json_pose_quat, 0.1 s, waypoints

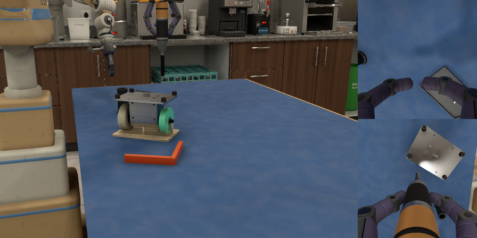R 452 -282 1073, 0 1 -100, -99 12 0, 30, tips 0 -23 146, 0 23 146. L 345 184 862, 6 -30 -95, 4 95 -30, 12, tips 0 15 130, 0 -14 131. Base. Camera 157 -1473 1139, 27 92 -27, 96 -28 0
{"right": {"position": [0.452, -0.282, 1.073], "rotation": [0.004, -0.663, 0.749, 0.003], "gripper": 0.030, "thumb": [0.000, -0.023, 0.146], "index": [0.000, 0.023, 0.146]}, "left": {"position": [0.345, 0.184, 0.862], "rotation": [0.031, 0.016, 0.988, -0.150], "gripper": 0.012, "thumb": [0.000, 0.015, 0.130], "index": [0.000, -0.014, 0.131]}, "base": [0.000, 0.000, 0.000]}

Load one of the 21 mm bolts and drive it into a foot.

{"right": {"position": [0.473, -0.326, 1.079], "rotation": [0.004, -0.665, 0.747, 0.001], "gripper": 0.015, "thumb": [0.000, 0.001, 0.136], "index": [0.000, -0.011, 0.130]}, "left": {"position": [0.355, 0.218, 0.860], "rotation": [0.013, 0.218, 0.975, -0.031], "gripper": 0.011, "thumb": [0.000, 0.014, 0.130]}}
